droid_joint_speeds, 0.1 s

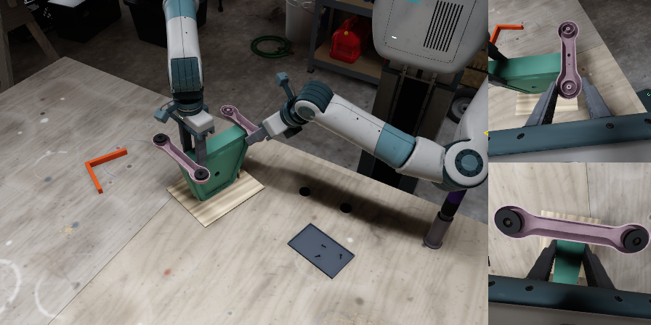R joints 90 55 -103 95 -91 77 -124, 617 -393 164, 0 0 -100, -29 -96 0, 47. L joints 60 -2 -70 92 -108 72 -22, 478 -284 192, -15 -61 -77, -97 25 -1, 46. Torso joints 754. Base. Camera 1270 158 976, -61 -37 -70, -53 85 0

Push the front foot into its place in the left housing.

[0.00, 0.00, 0.00, 0.00, 0.00, 0.00, 0.00, 0.71, 0.00, 0.00, 0.00, 0.00, 0.00, 0.00, 0.00, 0.72, 0.000, 0.000, 0.000, 0.00]
